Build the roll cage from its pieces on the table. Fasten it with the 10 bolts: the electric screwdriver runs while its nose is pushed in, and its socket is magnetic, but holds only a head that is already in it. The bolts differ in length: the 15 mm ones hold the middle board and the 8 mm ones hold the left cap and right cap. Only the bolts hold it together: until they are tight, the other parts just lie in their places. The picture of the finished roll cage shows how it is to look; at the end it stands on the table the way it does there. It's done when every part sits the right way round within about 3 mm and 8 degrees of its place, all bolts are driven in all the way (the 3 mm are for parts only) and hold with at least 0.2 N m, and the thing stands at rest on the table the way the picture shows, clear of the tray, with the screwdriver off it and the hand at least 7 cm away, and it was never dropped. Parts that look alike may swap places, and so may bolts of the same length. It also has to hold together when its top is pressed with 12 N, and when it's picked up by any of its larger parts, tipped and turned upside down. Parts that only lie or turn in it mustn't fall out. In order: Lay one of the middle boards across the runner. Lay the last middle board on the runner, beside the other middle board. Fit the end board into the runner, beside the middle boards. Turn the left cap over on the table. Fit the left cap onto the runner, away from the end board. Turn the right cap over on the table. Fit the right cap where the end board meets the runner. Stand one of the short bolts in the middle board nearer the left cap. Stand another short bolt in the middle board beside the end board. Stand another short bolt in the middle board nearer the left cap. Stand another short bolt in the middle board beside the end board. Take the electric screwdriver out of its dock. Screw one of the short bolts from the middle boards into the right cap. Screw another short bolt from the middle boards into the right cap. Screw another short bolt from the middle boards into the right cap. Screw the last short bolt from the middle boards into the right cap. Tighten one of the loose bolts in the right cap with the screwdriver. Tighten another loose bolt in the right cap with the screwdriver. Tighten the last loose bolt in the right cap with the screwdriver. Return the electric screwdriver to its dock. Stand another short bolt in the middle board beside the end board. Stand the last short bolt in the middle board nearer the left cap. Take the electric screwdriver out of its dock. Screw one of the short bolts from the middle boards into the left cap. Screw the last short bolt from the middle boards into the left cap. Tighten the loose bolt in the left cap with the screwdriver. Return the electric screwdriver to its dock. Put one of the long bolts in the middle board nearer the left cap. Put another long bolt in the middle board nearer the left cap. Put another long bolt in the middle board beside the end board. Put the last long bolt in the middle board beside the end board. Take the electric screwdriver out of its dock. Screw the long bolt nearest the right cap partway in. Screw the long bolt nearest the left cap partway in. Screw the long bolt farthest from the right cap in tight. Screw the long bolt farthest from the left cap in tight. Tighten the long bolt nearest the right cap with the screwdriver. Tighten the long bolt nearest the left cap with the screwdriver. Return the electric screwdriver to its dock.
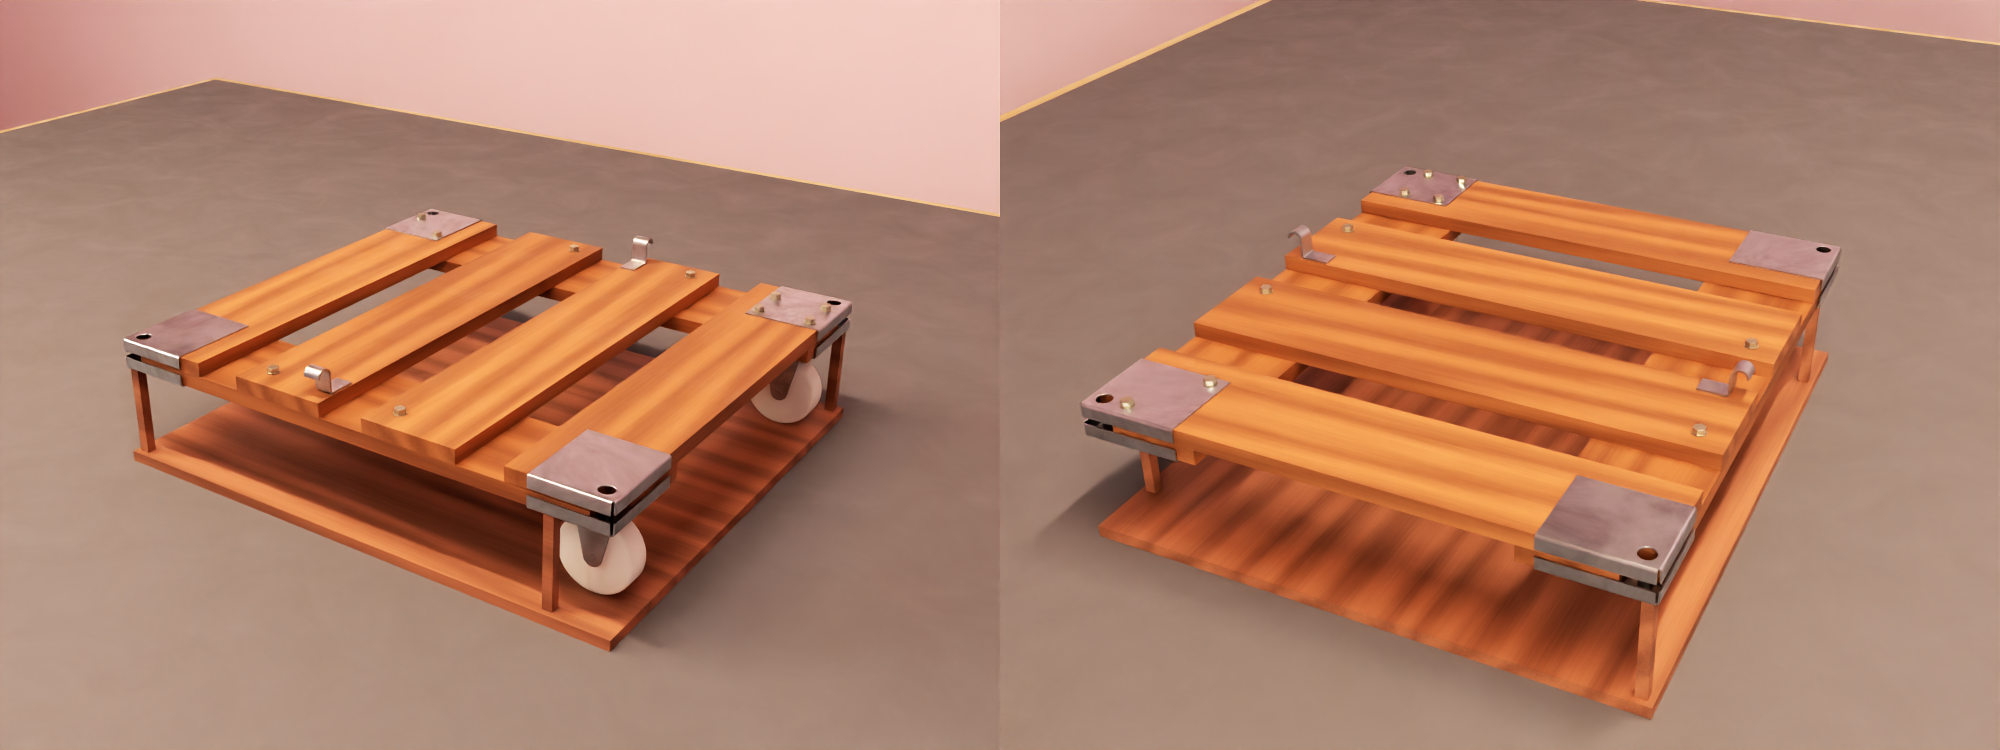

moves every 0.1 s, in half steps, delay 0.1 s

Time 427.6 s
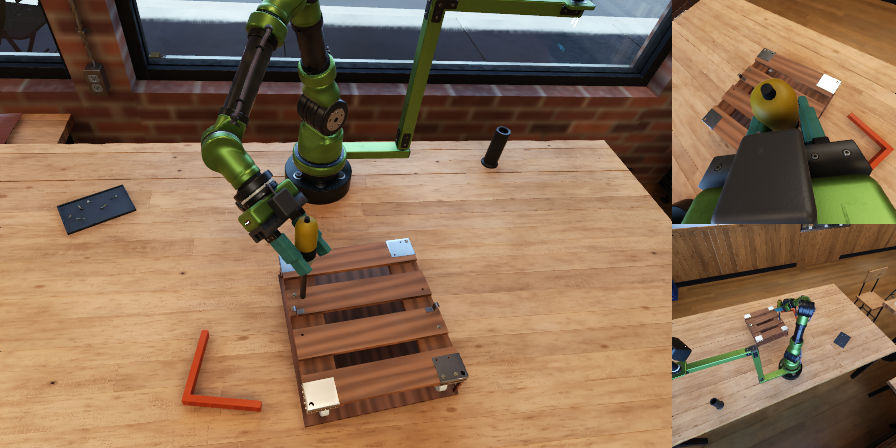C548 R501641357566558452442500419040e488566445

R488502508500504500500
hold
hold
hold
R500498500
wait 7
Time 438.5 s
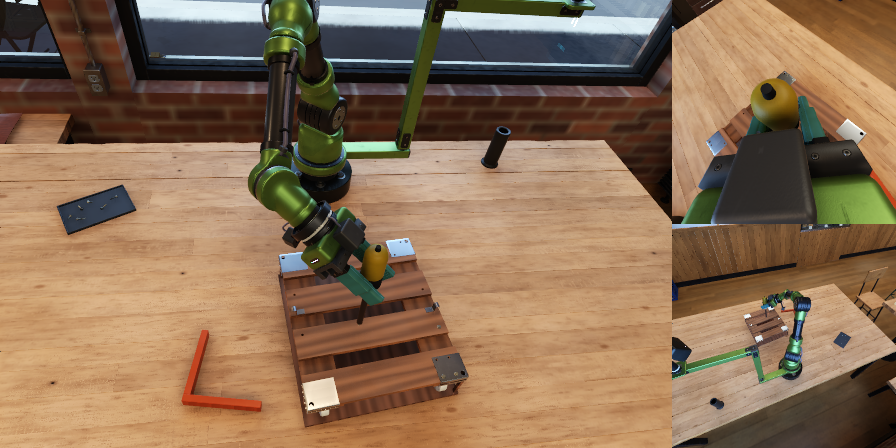C548 R531640344575558468461500408040e488570431

R588498473500482500500
R588498475500482500500e526524450
R583498476500484500500
R581498478498484500500
R570500481498486500500
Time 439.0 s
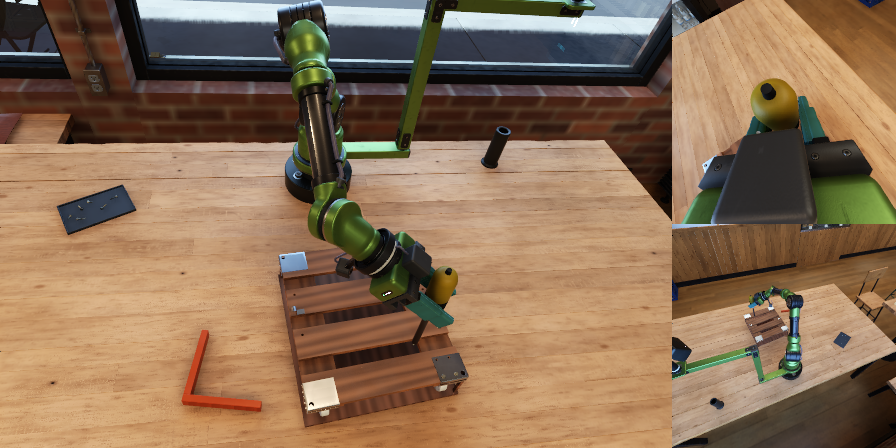C548 R555640336579558482477501403040e493577417

R556500486500490500500
R539502492500494500500
R519502496
R504502499500498498500
hold
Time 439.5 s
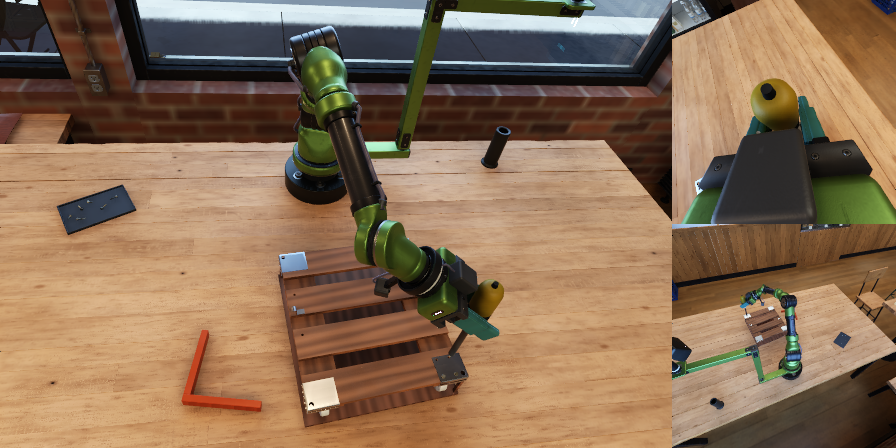C548 R568641333581558488485500401040e498582410

hold
hold
hold
hold
hold
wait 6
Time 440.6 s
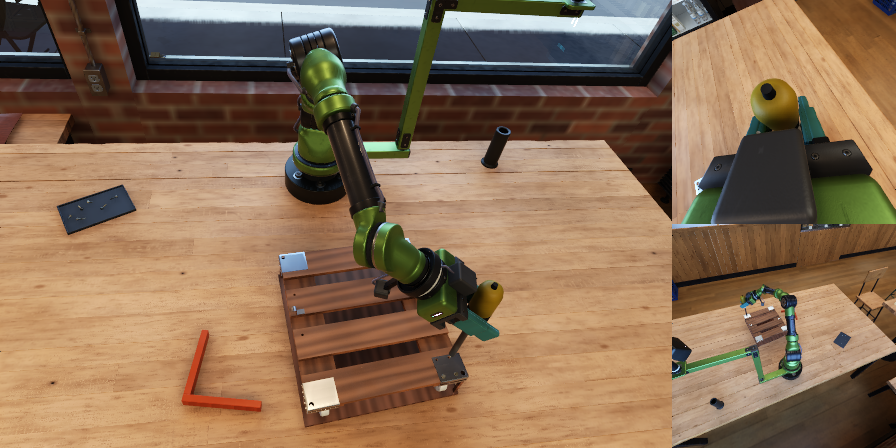C548 R568641333581557489486501401040e498583409

hold
hold
hold
hold
hold
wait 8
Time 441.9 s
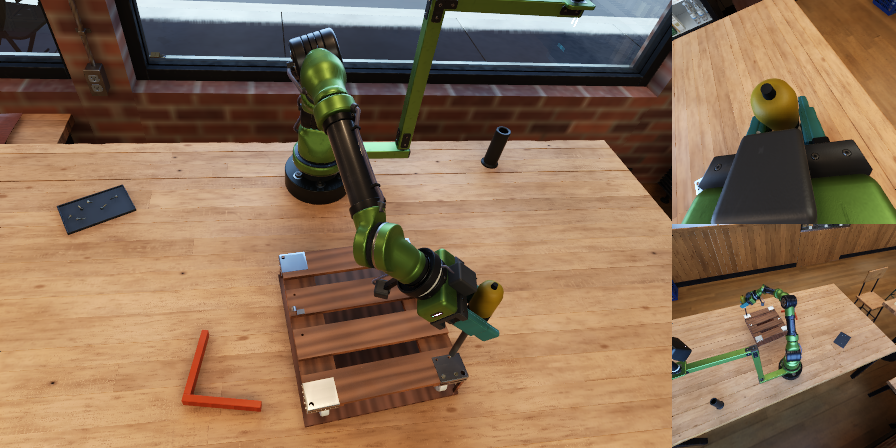C548 R568641333581557489486501401040e498583409

hold
hold
hold
hold
hold
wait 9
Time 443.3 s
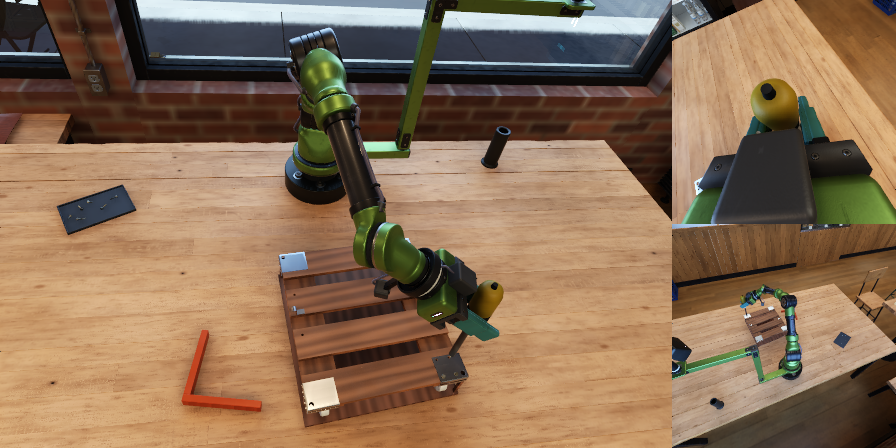C548 R568641333581557489486501401040e498583409

hold
hold
hold
hold
hold
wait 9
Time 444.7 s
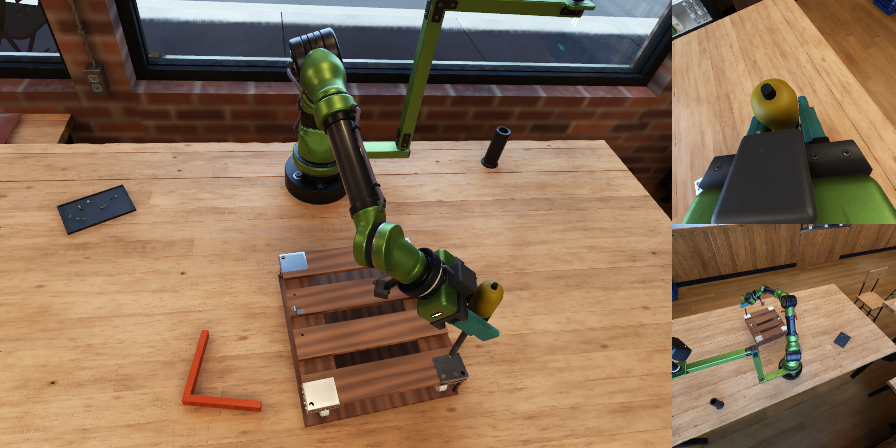C548 R568641333581557489486501401040e498583409

hold
hold
hold
hold
hold
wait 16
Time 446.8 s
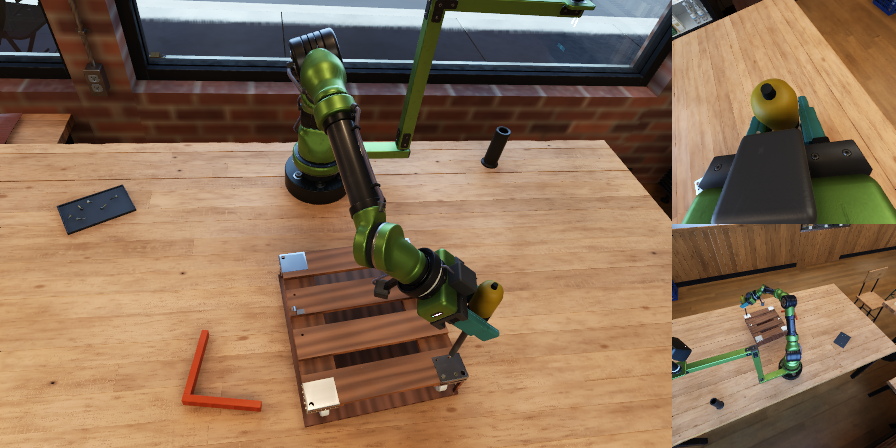C548 R568641333581557489486501401040e498583409

hold
hold
hold
hold
hold
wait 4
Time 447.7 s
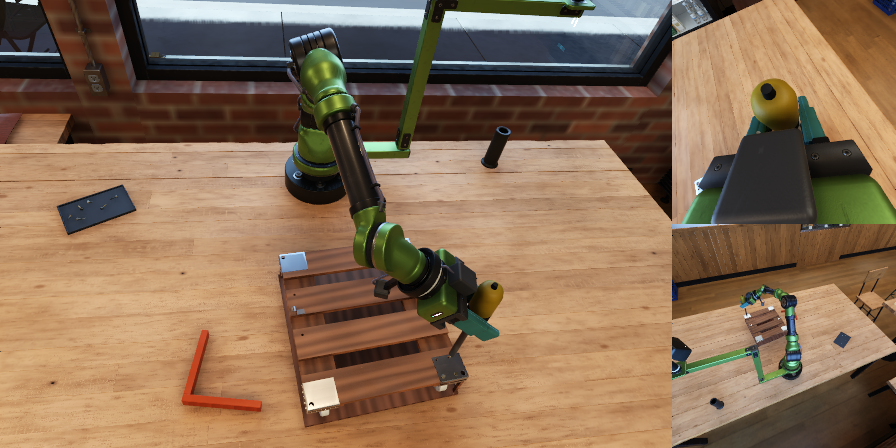C548 R568641333581557489486501401040e498583409

hold
hold
hold
hold
hold
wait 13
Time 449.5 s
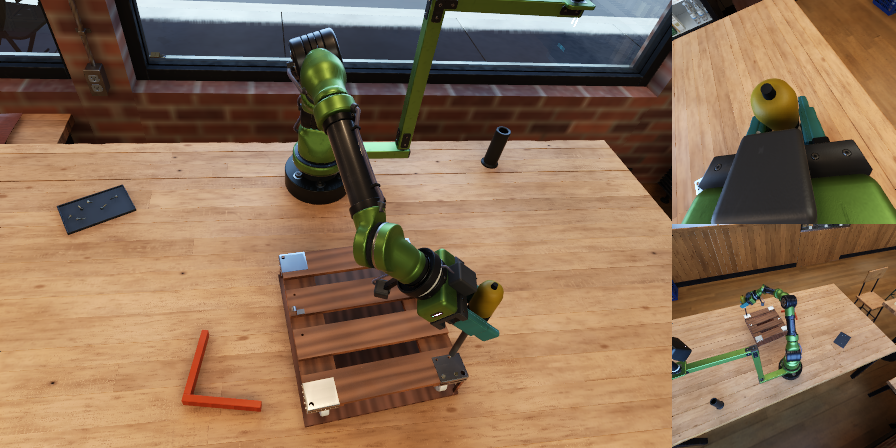C548 R568641333581557489486501401040e498583409

hold
hold
hold
hold
hold
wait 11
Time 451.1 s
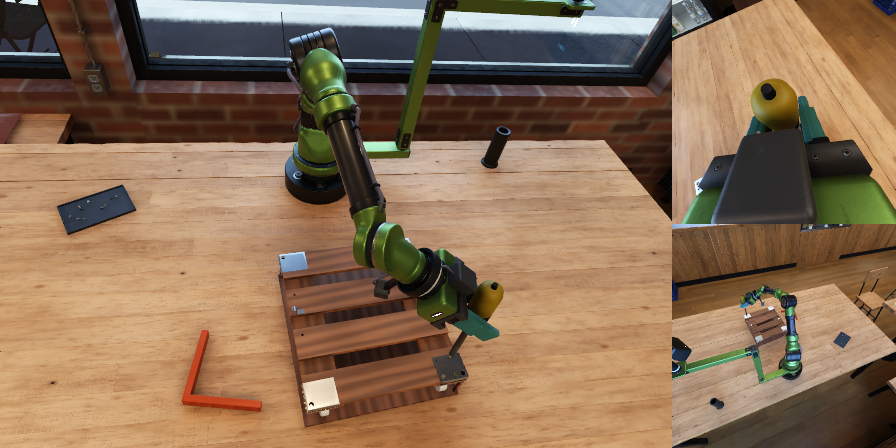C548 R568641333581557489486501401040e498583409

hold
hold
hold
hold
hold
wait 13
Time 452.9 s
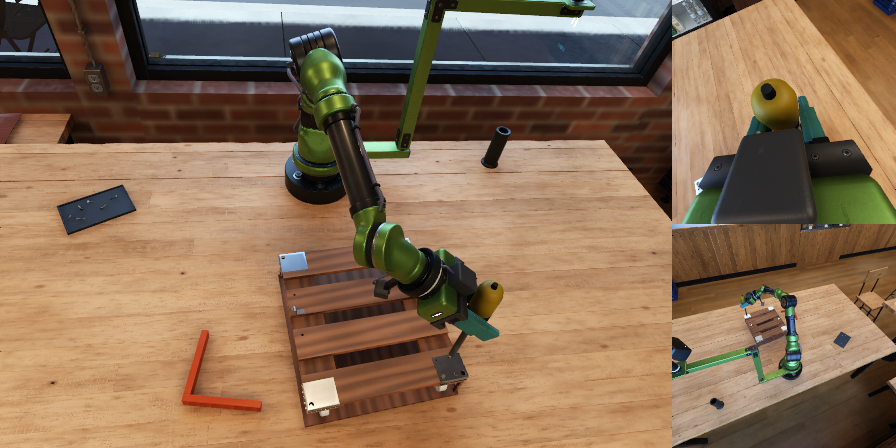C548 R568641333581557489486501401040e498583409

hold
hold
R500502502
R499504504500500502500
R499506504
R500506502
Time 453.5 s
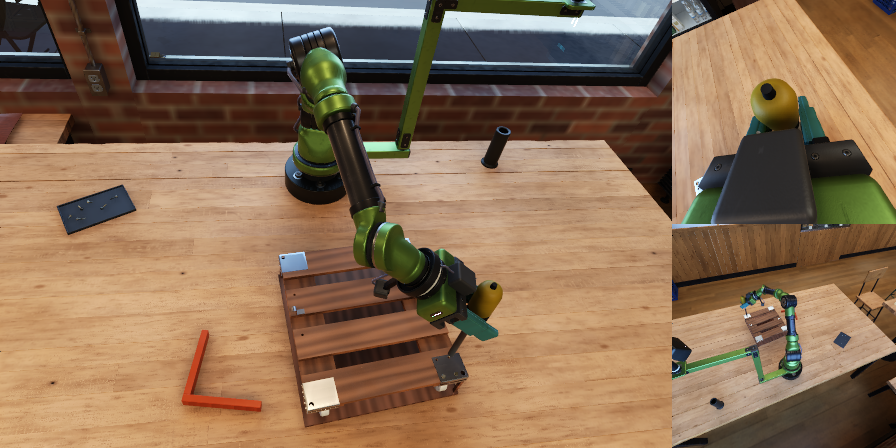C548 R568642334581558489486500401040e498583410

R500506500
R500504500
R500504500
R500504502
hold
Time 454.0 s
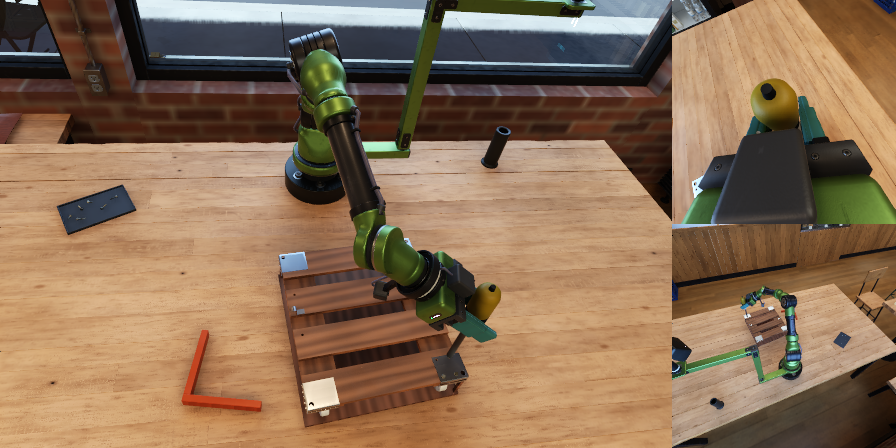C548 R568643334581558489486500401040e498583409

R500498500
hold
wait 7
R500500500
R500502502
R500504502
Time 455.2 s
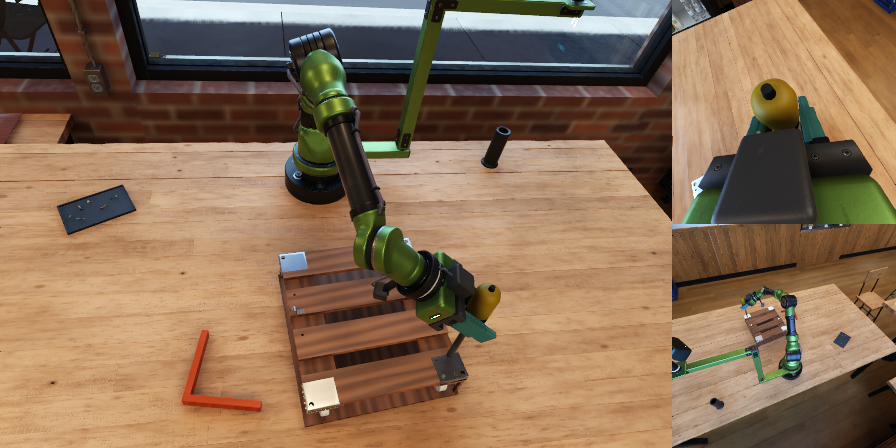C548 R568644334581558489486500401040e498583409

hold
R500504502
R498504502
hold
R496504499
R497504497
